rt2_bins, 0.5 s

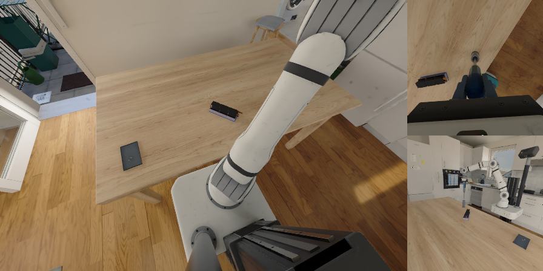R 342 -475 1066, 1 -1 -100, -82 -57 0, 29. Base. Camera -13 126 1476, 48 -18 -86, -35 -94 0

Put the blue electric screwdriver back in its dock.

0 128 128 86 128 128 128 254 128 128 128
